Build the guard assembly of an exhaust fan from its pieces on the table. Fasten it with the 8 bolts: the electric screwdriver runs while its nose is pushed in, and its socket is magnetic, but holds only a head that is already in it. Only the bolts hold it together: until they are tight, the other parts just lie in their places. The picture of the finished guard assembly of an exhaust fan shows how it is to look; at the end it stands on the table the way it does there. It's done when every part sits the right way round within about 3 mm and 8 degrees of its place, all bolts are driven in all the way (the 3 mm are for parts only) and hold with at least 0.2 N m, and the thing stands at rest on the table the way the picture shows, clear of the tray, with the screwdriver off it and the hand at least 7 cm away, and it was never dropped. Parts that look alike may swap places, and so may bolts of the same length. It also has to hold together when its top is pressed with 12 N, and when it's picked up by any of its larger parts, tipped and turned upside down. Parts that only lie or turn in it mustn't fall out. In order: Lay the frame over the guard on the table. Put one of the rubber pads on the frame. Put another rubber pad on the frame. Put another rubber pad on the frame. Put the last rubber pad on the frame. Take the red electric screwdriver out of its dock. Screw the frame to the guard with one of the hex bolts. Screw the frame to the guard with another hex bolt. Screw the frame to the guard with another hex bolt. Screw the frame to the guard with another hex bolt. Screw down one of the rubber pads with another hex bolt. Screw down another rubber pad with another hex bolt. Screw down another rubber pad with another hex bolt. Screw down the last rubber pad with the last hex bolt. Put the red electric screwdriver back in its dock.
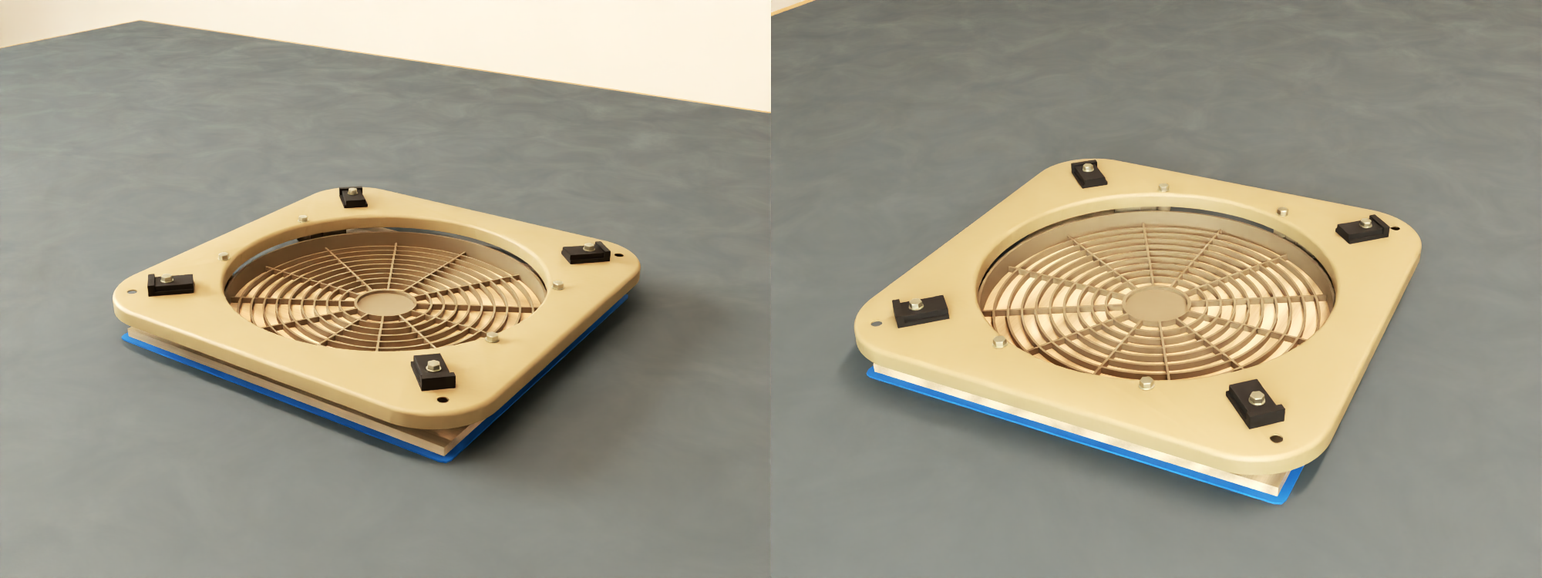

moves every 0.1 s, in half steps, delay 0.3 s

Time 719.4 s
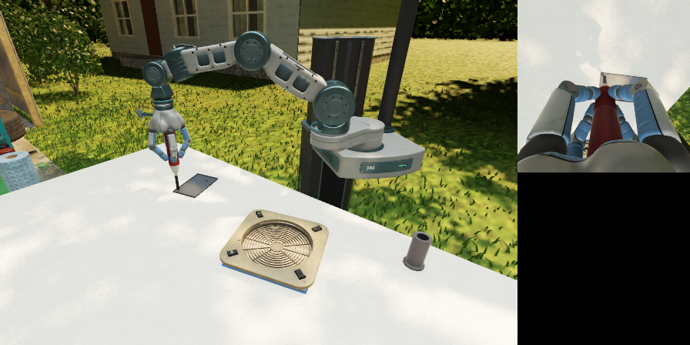C527 R425597459500600499594500535027t500479656i524500656m500526656r477500657e494516452

Rt501520489i460501472m503460472r537502476
Rt501520489i460501472m503460472r537502476
Rt501520489i460501472m503460472r537502476
Rt501520489i460501472m503460472r537502476
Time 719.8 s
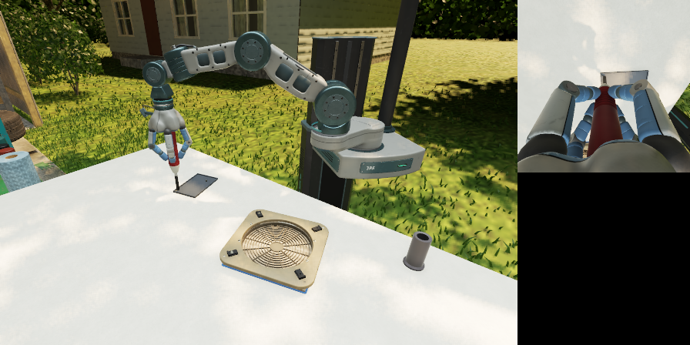C527 R425597459500600499596500529027t500479656i524500656m500526656r477500657e495516452

Ri460501472m503460472r537502476
Ri460501472m503460472r537502476
Rt501520490i460501472m503460472r537502476
Rt501520490i460501472m503460472r537502477
Rt501520489i460501471m503460471r537502476
Rt501520489i460501471m503460471r537502476
Rt501520489i460501471m503460471r537502476
Rt501520490i460501472m503460472r537502476
Rt501520490i460501472m503460472r537502476
R504500502t501520489i460501471m503460471r537501476
R508498502500498500500t501520489i460501471m503460471r537501476
R508498502500478500500t501520489i460501471m503460471r537501476
R504500500500454500500t501520489i460501471m503460471r537501476
R501498498500438500500t501520489i460501471m503460471r537501476
R501498498500436500500t501520490i460501472m503460472r537501477
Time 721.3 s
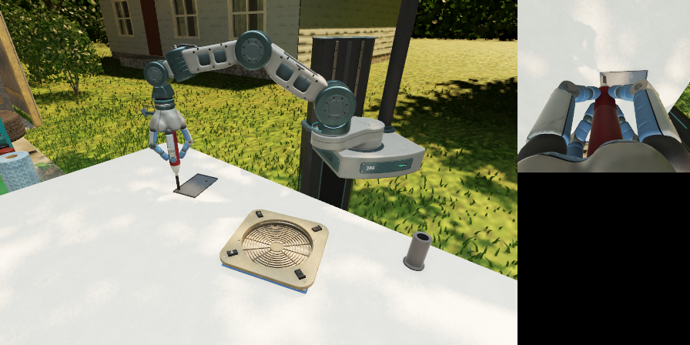C527 R426597460500600499594500534027t500479656i524500656m500526656r477500657e495515452

R498498499500454500500i460501471m503460471r537501476
R496498498i460501471m503460471r537501476
Rt501520489i460501471m503460471r537501476
R496498498t501520489i460501471m503460471r537501476
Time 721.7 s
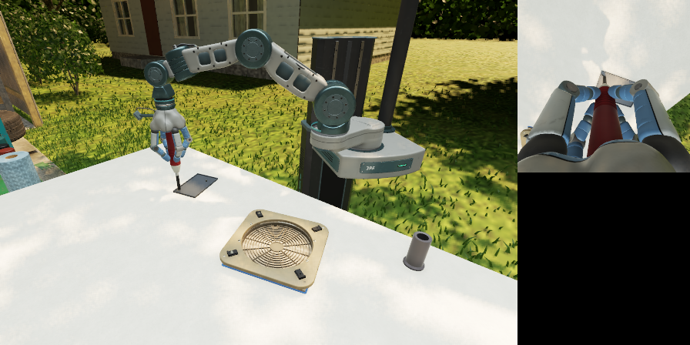C527 R426597459501600499574500567027t500479656i524500656m500526656r477500657e495514453

Rt501520489i460501471m503460471r537501476
Ri460501471m503460471r537502476
Ri460501471m503460471r537502476
Ri460501471m503460471r537502476
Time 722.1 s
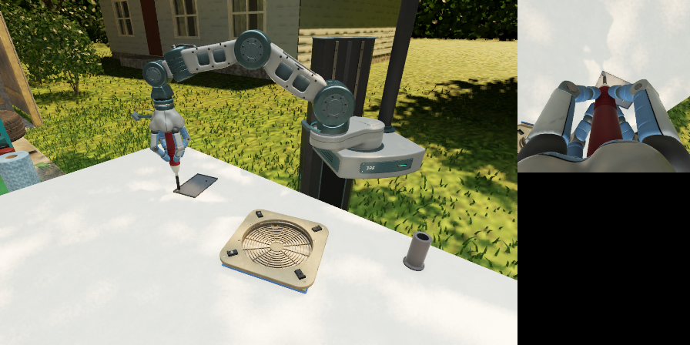C527 R425597459501600499572500570027t500479656i524500656m500526656r477500657e494515453

Ri460501471m503460471r537502476
Ri460501471m503460471r537502476
Ri460501471m503460471r537502476
Ri460501471m503460471r537502476
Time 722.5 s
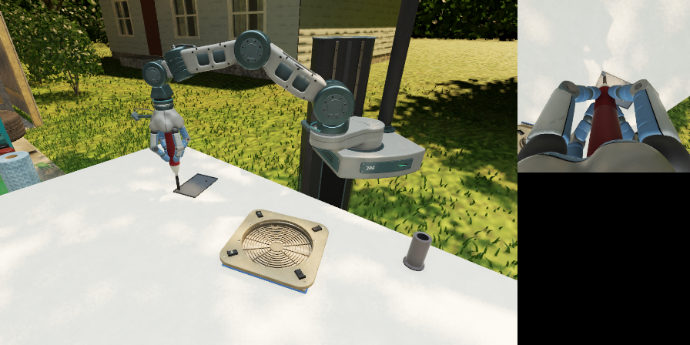C527 R425597459501600499572500570027t500479656i524500656m500526656r477500657e494515453

Ri460501471m503460471r537502476
Ri460501471m503460471r537502476
Ri460501471m503460471r537502476
Ri460501471m503460471r537502476
Ri460501471m503460471r537502476
Ri460501471m503460471r537502476
Ri460501471m503460471r537502476
Rt501520490i460501471m503460471r537502476
R502500501t501520490i460501471m503460471r537502476
Ri460501471m503460471r537502476
R503498499500512500500i460501471m503460471r537502476
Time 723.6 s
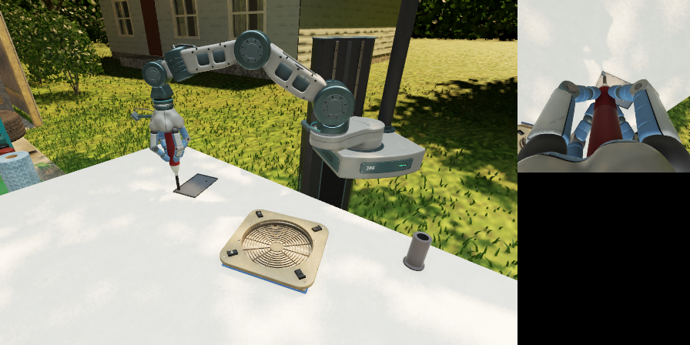C527 R425597459501600499572500570027t500479656i524500656m500526656r477500657e494515453

R502498501500540500500i460501471m503460471r537502476
R502498501500564500500i460501471m503460471r537502476
R501498503500574500500i460501471m503460471r537502476
R499500502500560500500i460501471m503460471r537502476
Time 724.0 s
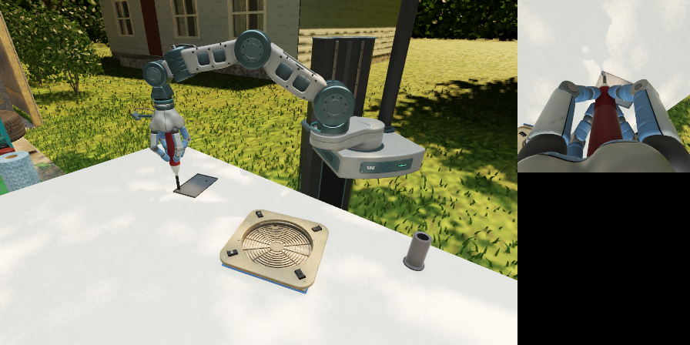C527 R425597459501600499576500565027t500479656i524500656m500526656r477500657e495515452

R496500500500532500500i460501471m503460471r536502476
R494498499i460501471m503460471r536502476
Ri460501471m503460471r536502476
Ri460501471m503460471r536502476
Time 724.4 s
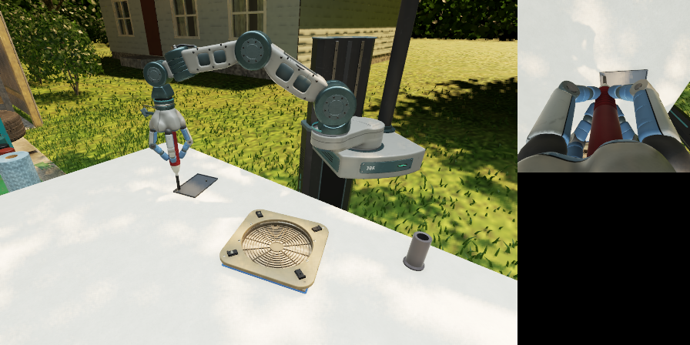C527 R425597459501600499597500524027t500479656i524500656m500526656r477500657e495516452

Ri460501471m503460471r536502476
Ri460501471m503460471r536502476
Ri460501471m503460471r536502476
Ri460501471m504460471r536502476
Ri460501471m504460471r536502476
Ri460501471m504460471r536502476
Ri460501471m504460471r536502476
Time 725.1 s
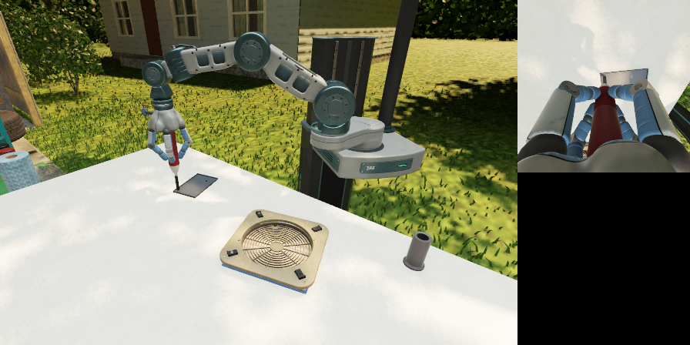C527 R424597459501600499597500524027t500479656i524500656m500526656r477500657e494516452

Rt501520490i460501471m504460471r536502477
Rt501520490i460501471m504460471r536502477
Rt501520490i460501471m504460471r536502477
Rt501520489i460501471m504460471r536502476
Rt501520489i460501471m504460471r536502476
Rt501520490i460501471m504460471r536502477
Rt501520490i460501471m504460471r536502477
R503496499501500503500t501520490i460501471m504460471r536502477
R512490504500496509500t501520490i460501471m504460471r536502477
R526484507497488519500t501520490i460501471m504460471r536502477
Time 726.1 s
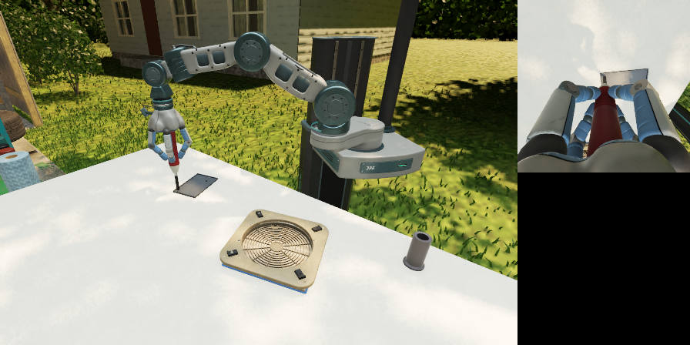C527 R424597459501600499597500524027t500479656i524500656m500526656r477500657e494516452

R544484507496480529500t501520490i460501471m504460471r536502477
R557492508496476537500t501520490i460501471m504460471r536502477
R562502510498472542500t501520490i460501471m504460471r536502477
R560510516498470542500t501520490i460501471m504460471r536502477
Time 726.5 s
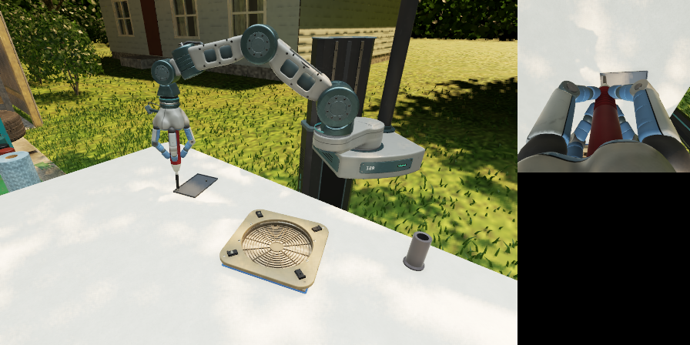C527 R429595460488599497594512532027t500479657i524500656m500526656r477500657e504508451

R556514518499470540500t501520490i460501471m504460471r536502477
R551518520502470539500t501520490i460501471m504460471r536502477
R547518518502470539500t501520490i460501471m504460471r536502477
R545520517502470539500t501520490i460501471m504460471r536502477
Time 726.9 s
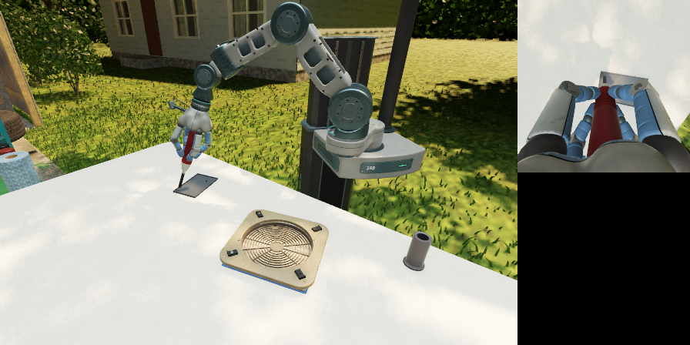C527 R439597463464593491580536547027t500479657i524500656m500526656r477500657e520500451

R544528519503470540500t501520490i460501471m504460471r536502477
R542536520506470540500t501520490i460501471m504460471r536502477
R540538519508474540500t501520490i460501471m504460471r536502477
R534536518508476540500t501520490i460501471m504460471r536502477
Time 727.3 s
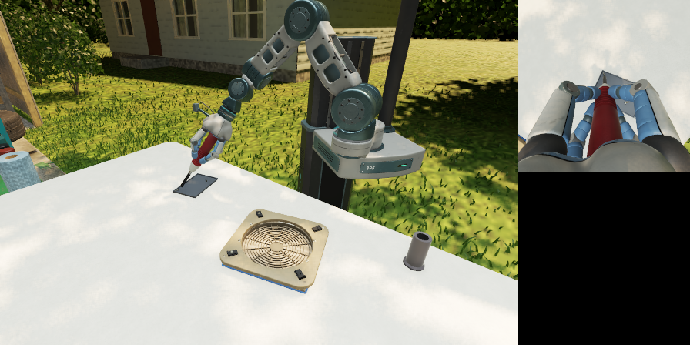C527 R448601466441579482554555563027t500479657i524500656m500526656r477500657e530498456

R529536513508478536500t501520490i460501471m504460471r536502477
R521532511508482532500t501520490i460501471m504460471r536502477
R516524508506488523500t501520490i460501471m504460471r536502477
R514516508505492516500t501520489i460501471m504460471r536502477
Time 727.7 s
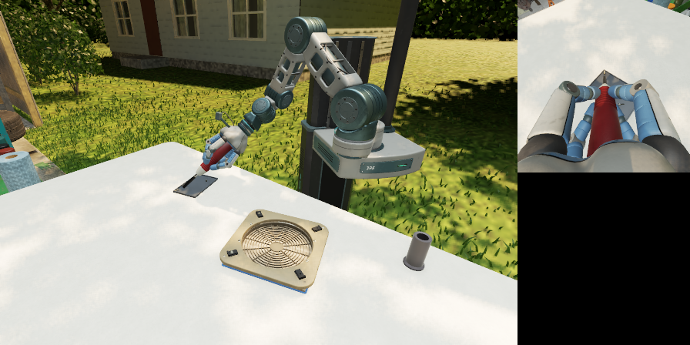C527 R456609469424559472521563575027t500480657i524500656m500526656r477500657e532511476

R509508505502496508500t501520489i460501471m504460471r536502477
Rt501520490i460501471m504460471r536502477
R501498498500500500500t501520490i460501471m504460471r536502477
Rt501520490i460501471m504460471r536502477
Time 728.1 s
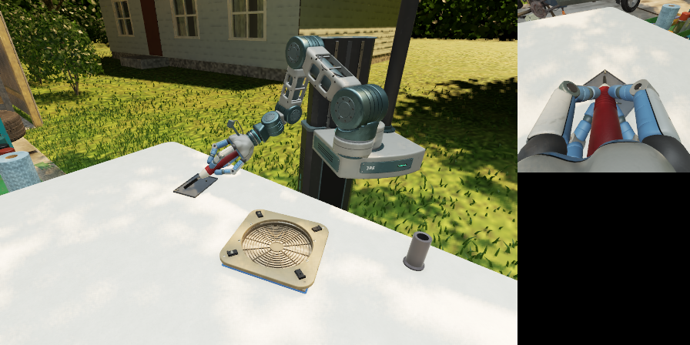C527 R458613471419550469508562578027t500480656i524500656m500526656r477500657e534519483

Rt501520490i460501471m504460471r536502477
Rt501520489i460501471m504460471r536502477
Rt501520489i460501471m504460471r536502477
Rt501520489i460501471m504460471r536502477
Rt501520490i460501471m504460471r536502477
Rt501520490i460501471m504460471r536502477
Rt501520490i460501471m504460471r536502477
Rt501520489i460501471m504460471r536502477
Rt501520489i460501471m504460471r536502477
Rt501520489i460501471m504460471r536502477
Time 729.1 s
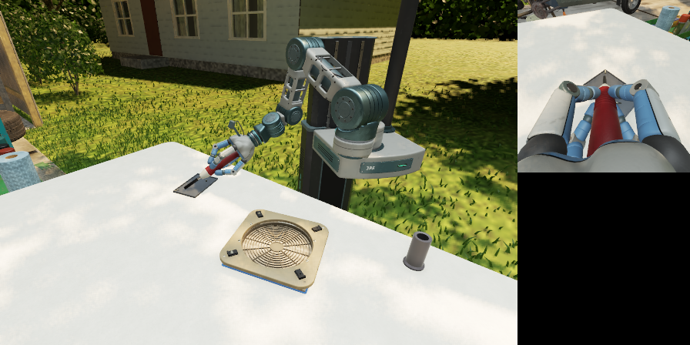C527 R458613471419549469508562578027t500480657i524500656m500526656r477500657e534520484

Rt501520490i460501471m504460471r536502477
Rt501520490i460501471m504460471r536502477
Rt501520490i460501471m504460471r536502477
Rt501520489i460501471m504460471r536502477
R496498500t501520489i460501471m504460471r536502477
R491498500t501520489i460501471m504460471r536502477
R489500499t501520490i460501471m504460471r536502477
R489500499t501520490i460501471m504460471r536502477
R489500499t501520490i460501471m504460471r536502477
R488500496t501520489i460501471m504460471r536502477
R491500495t501520489i460501471m504460471r536502477
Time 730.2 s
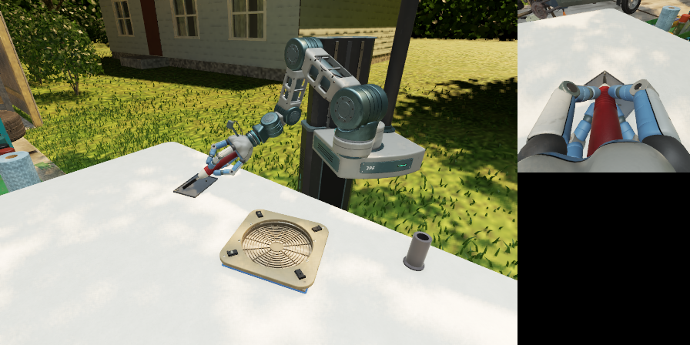C527 R456613470419549469508562578027t500480656i524500656m500526656r477500657e533521483

R495500497t501520489i460501471m504460471r536502477
R494498499t501520490i460501471m504460471r536502477
R492498498t501520490i460501471m504460471r536502477
R495498497t501520490i460501471m504460471r536502477
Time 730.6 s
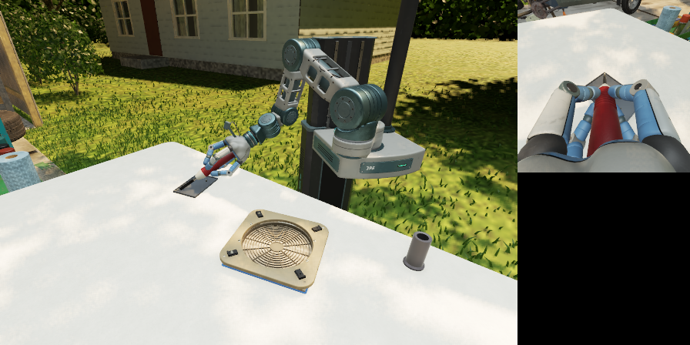C527 R454614470419549469508562578027t500480656i524500656m500526656r477500657e531521483

Rt501520489i460501471m504460471r536502477
Rt501520489i460501471m504460471r536502477
Rt501520489i460501471m504460471r536502477
Rt501520490i460501471m504460471r536502477
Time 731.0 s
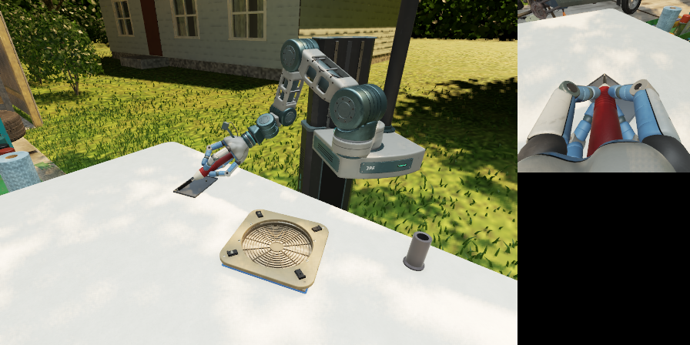C527 R453614469419549469508562578027t500480657i524500656m500526656r477500657e530521482

Rt501520490i460501471m504460471r536502477
Rt501520489i460502471m504460471r536502477
Rt501520489i460502471m504460471r536502477
Rt501520489i460502471m504460471r536502477
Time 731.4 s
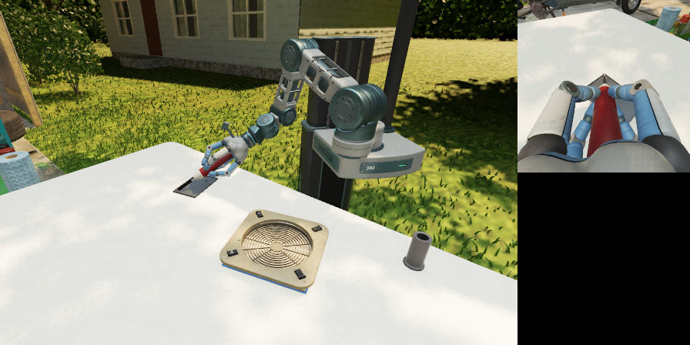C527 R453614469419549469508562578027t500480656i524500656m500526656r477500657e530521482

Rt501520490i460502471m504460471r536502477
Rt501520490i460502471m504460471r536502477
Rt501520489i460502471m504460471r536502477
Rt501520489i460502471m504460471r536502477
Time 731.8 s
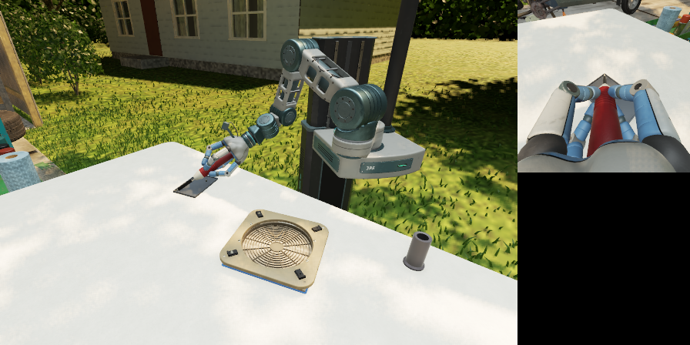C527 R453614469419549469508562578027t500480656i524500656m500526656r477500657e530521482

Rt501520489i460502471m504460471r536502477
Rt501520490i460502471m504460471r536502477
R500500500t501520490i460502471m504460471r536502477
Rt501520489i460502471m504460471r536502477
R500502500t501520489i460502471m504460470r536502477
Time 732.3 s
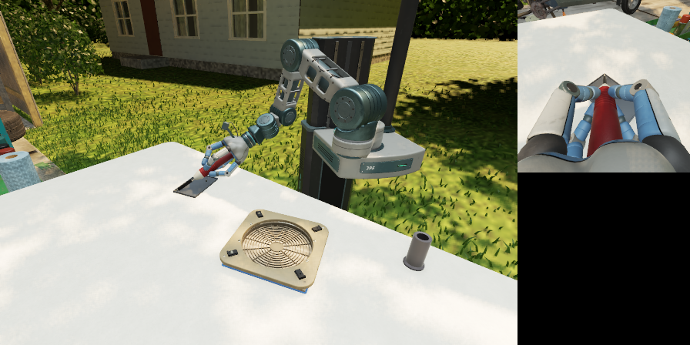C527 R453614469419549469508562578027t500480656i524500656m500526656r477500657e530521482

Rt501520490i460502472m504460471r536502477
Rt501520489i461502472m504460471r536502477
R500500500518490505500t501520490i461502473m504460472r536502477
R501502498551470518500t501520489i461502472m504460471r536502477
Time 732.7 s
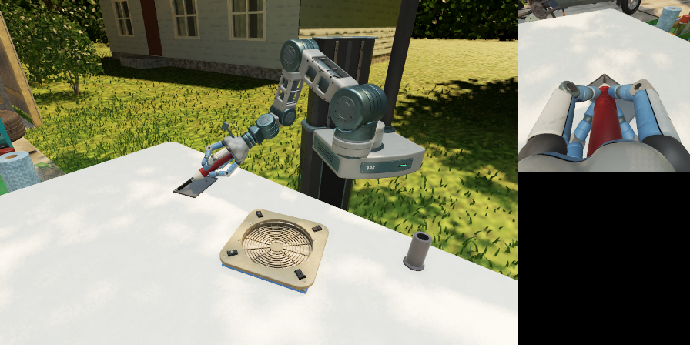C527 R453614469419549469508562578027t500480656i524500656m500526656r477500657e530522483

R503502499580454529500t501520490i460502472m504460471r536502477
R503502499591448533500t501520489i461502472m504460471r536502477
R501500498592446531500t501520490i461502473m504460472r536502477
R500500500592446531500t501520490i461502473m504460472r536502477
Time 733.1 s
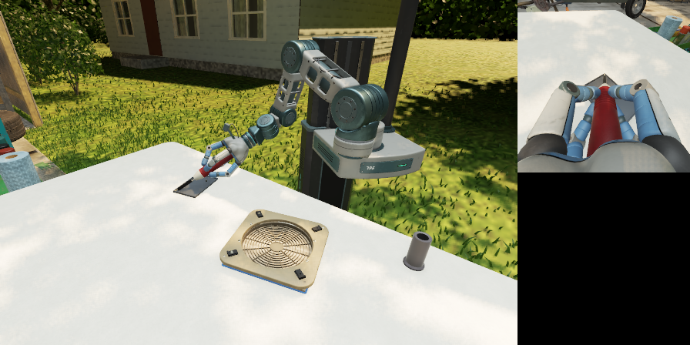C527 R453614469418549469491543590027t500480656i524500656m500526656r477500657e532523481

R500502500592446531500t501520490i461502473m504460472r536502477
R500502500592446531500t501520489i461502473m504460471r536502477
R500500500592446531500t501520489i461502473m504460471r536502477
R499500502591448533500t501520489i461502473m504461472r536502477
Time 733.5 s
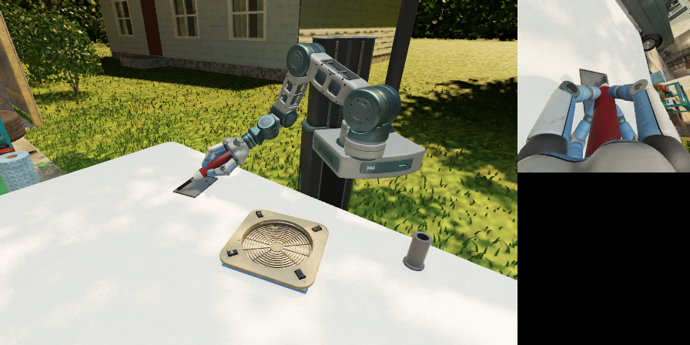C527 R453615469418549470453475585027t500479657i524500656m500525656r477500657e536526477

R499500502591446533500t501520489i461502473m504461472r536502477
R500500500592446531500t501520489i461502473m504461472r536502477
R500500500559466520500t501520489i461502472m504461472r536502477
R501500498489506494500t501520489i460501472m504461472r536502477
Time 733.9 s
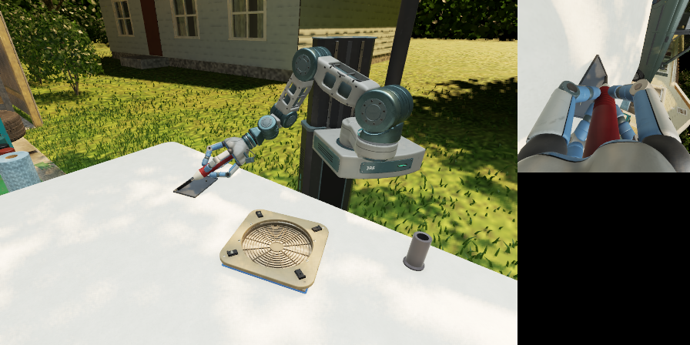C527 R453615470418549470443426537027t500479657i523500656m500525656r477500657e539528475

R499500497433540473500t501520489i461501472m504461472r536502476
R499498497411552466500t501520489i461501473m504461472r536502477
R498496499407554466500t501520489i462501474m504461472r536502477
R496496498407554466500t501520489i461501473m504461472r536502477
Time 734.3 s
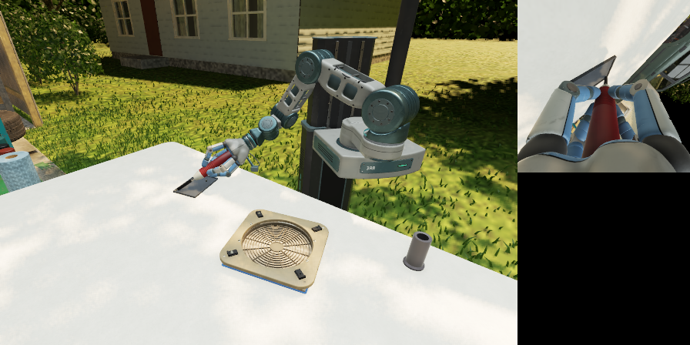C527 R453615470418549471447415505027t500479657i524500656m500525656r477500657e540527475

R496494498417548469500t501520489i461501473m504461472r536502477
R497496501434538474500t501521489i461501473m504461473r537502477
R497496501449530480500t501521489i461501473m504461473r537502477
R497496501455528483500t501521489i461501473m504461472r537502476
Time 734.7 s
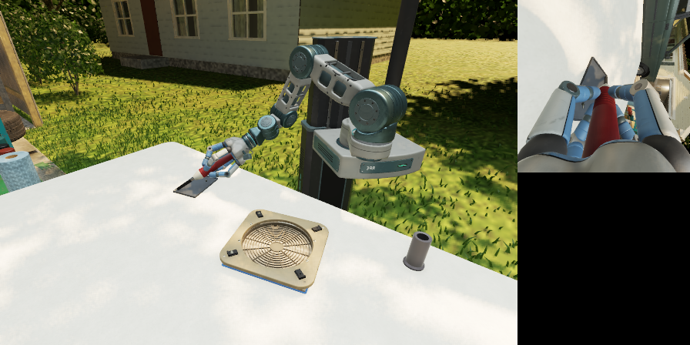C527 R453615469418549470445449566027t500479657i524500656m500525656r477500657e536525477

R497496501457528484500t501521489i461501473m504461472r537502476
R497496501457528484500i461501472m504461472r537502476
R497496501454528485500i461501472m504461472r537502476
R497496501454528485500t501521489i461501473m504461472r537502476
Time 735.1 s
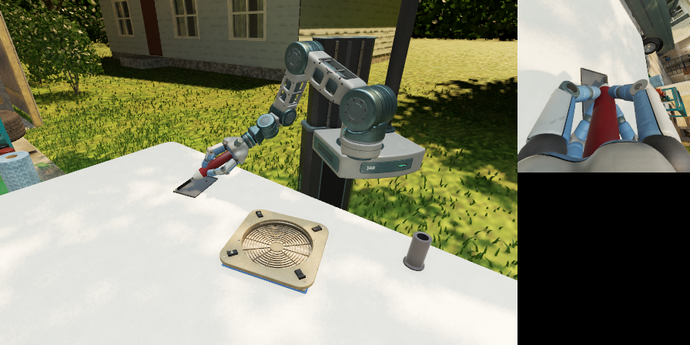C527 R453614469419550469462494592027t500479657i523500656m500525656r477500657e532522479

R497496501457528484500t501521489i461501473m504461472r537502476
R496496503457528484500t501521489i461501473m504461473r537502476
R496498503457528484500t501521489i461501473m504461473r537502476
R498498504456528485500t501521489i461501473m504461473r537502476
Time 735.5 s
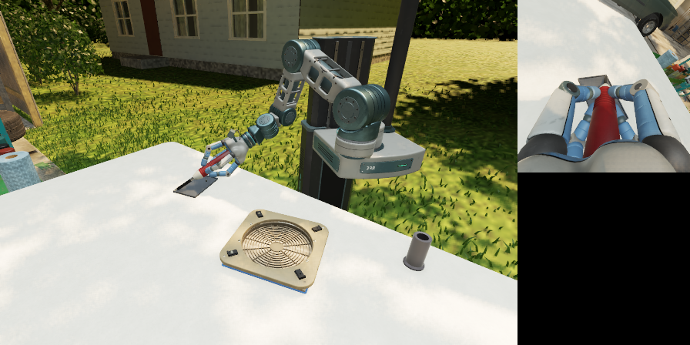C527 R453614469419549469482529594027t500479657i523500656m500525656r477500657e530521482

R499496502464522487500t501521489i461501473m504461473r537502476
R497498501481512492500t501521489i461501473m504461473r537502476
R499498502t501521489i461501473m504461473r537501476
R500498500500502500500t501521489i461501473m504461473r537501476
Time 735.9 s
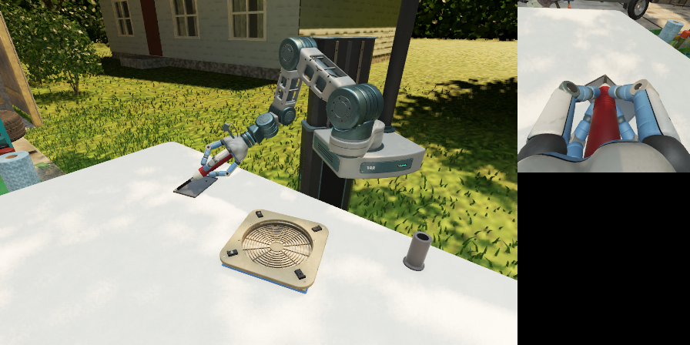C527 R452613469419549468504558581027t500479657i523500656m500525656r477500657e528520484

Rt501521489i461501473m504461473r537501476
Rt501521489i461501473m504461473r537501476
Rt501521489i461501473m504461473r537501476e479494527
Rt501521489i461501473m504461473r537501476e479494527
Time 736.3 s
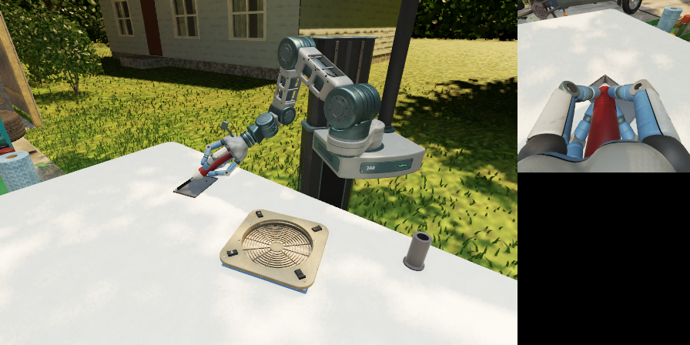C527 R452613469419549468508563578027t500479657i523500656m500525656r477500657e528520485

Rt501521489i461501473m504461473r537501476
Rt501521489i461501473m504461473r537501476
Rt501521489i461501473m504461473r537501476
Rt501521489i461501473m504461473r537501476
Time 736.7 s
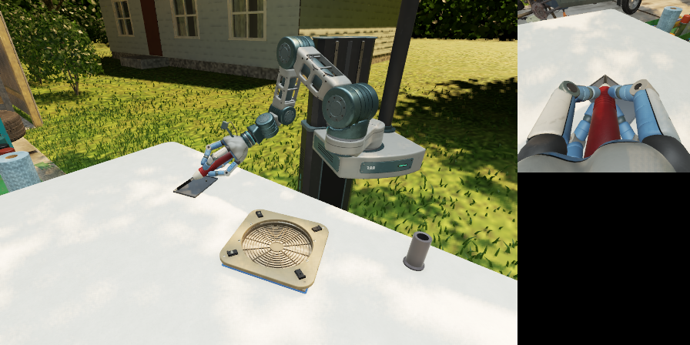C527 R452613469419549469508562578027t500479657i523500656m500525656r477500657e526519487

Rt501521489i461501473m504461473r537501476
Rt501521489i461501473m504461473r537501476
Rt501521489i461501473m504461473r537501476
R505490503502500496500t501521489i461501473m504461473r537501476
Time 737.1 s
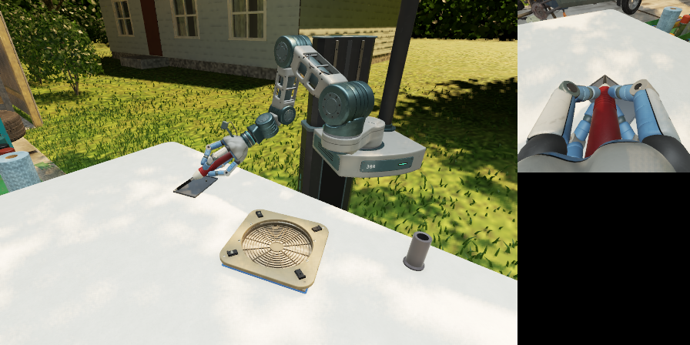C527 R452613469419549468508563578027t500479657i523500656m500525656r477500657e525519488

R513480505504500493500t501521489i461501473m504461473r537501476
R504460497512500477500t501521489i461501473m504461473r537501476
R484442483519500460500t501521489i461501473m504461473r537501476
R460432472526502446500t501521489i461501473m504461473r537501476
R446432474531504437500i461501473m504461473r537501476
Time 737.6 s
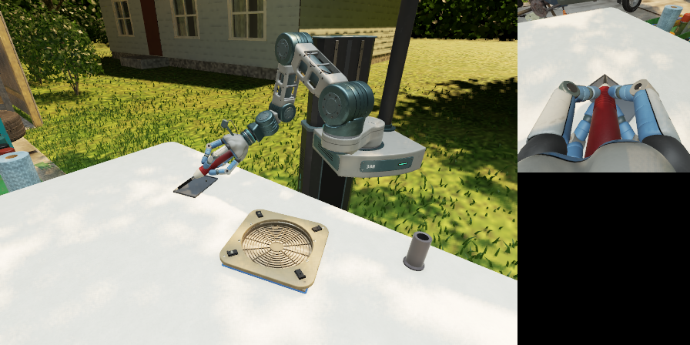C527 R454611470421553470510561579027t500479657i524500656m500525656r477500657e526511483

R432434480532504435500t501521488i461501473m504461473r537501475
R424442482528504434500t501521488i461501473m504461473r537501475
R423454484522504437500t501521488i461501473m503461473r537501475
R429464485516502445500t501521488i461501473m503461473r537501475
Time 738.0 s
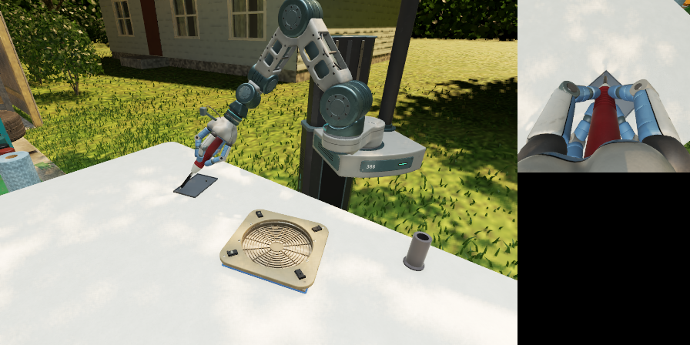C527 R446599465448584483530536588027t500479657i523500656m500525656r477500657e525494456

R441476487510502456500t501521489i461501473m503461473r537501475
R456486490507502465500t501521489i461501473m503461473r537501475
R474494493504500480500t501521488i461501473m503461473r537501475
R491496495502500492500t501521488i461501473m503461473r537501475
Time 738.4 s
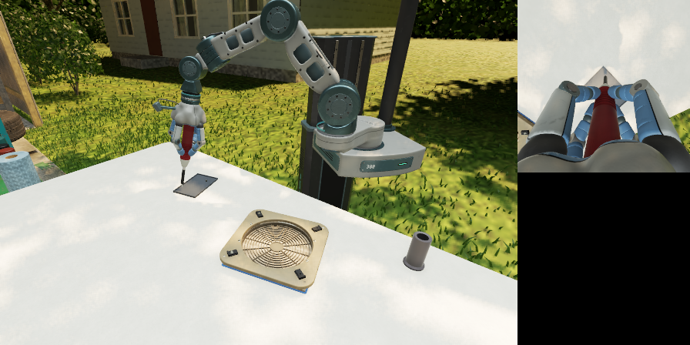C527 R434592463484599496540511591027t500479656i523500656m500525656r477500657e510500453

Rt501521488i461501473m503461473r538501475
R500496500t501521488i461501473m503461473r538501475
Rt501521488i461501473m503461473r538501475
Rt501521488i462501473m503461473r538501475
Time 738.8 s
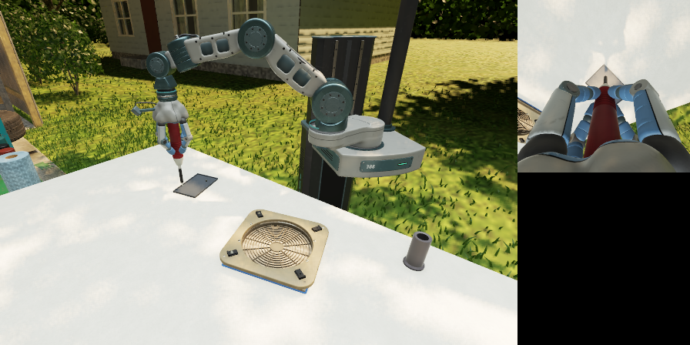C527 R428591461502600499542500591027t500479656i523500656m500525656r477500657e497508454

Rt501521488i462501473m503461473r538501475
Rt501521488i462501473m503461473r538501475
Rt501521488i462501473m503461473r538501475
Rt501521489i462501474m503461473r538501475
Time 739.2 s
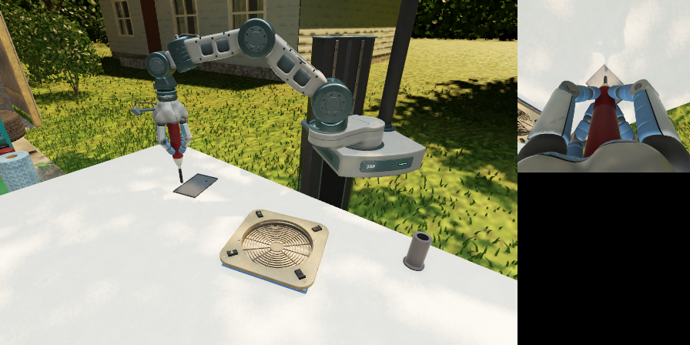C527 R428590461501600499542500591027t500479656i523500656m500525656r477500657e497508454

Rt501521489i462501474m503461473r538501475
Rt501521488i462501473m503461473r538501474
Rt501521488i462501474m503461473r538501475
Rt501521488i462501474m503461473r538501475
Ri462501474m503462474r538501475
Rt501521488i462501473m503462473r538501474
R505494498i462501474m503462474r538501475
